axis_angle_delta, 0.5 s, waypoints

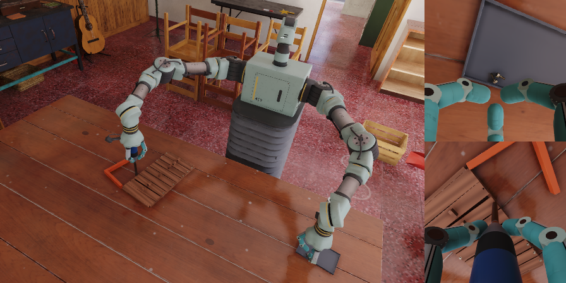R 611 -409 132, 0 -1 -100, -97 -26 0, 21, tips 0 -18 146, 17 8 146, -17 8 146. L 606 390 35, 1 0 -100, -67 74 0, 14, tips 0 15 133, 13 -7 133, -13 -7 132. Base. Camera 1290 244 997, -71 -30 -64, -45 89 8

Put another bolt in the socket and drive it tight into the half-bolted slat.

right position: 0.0 0.0 0.2; gripper: 0.6; thumb: -0.2 1.9 -1.0; index: -2.9 -1.4 -2.0; middle: 2.8 -1.3 -1.9
left position: 0.0 0.0 0.0; gripper: 1.4; thumb: 0.0 0.0 0.0; index: 0.1 -0.1 0.0; middle: 0.0 0.0 0.0
base: 0.0 0.0 0.0
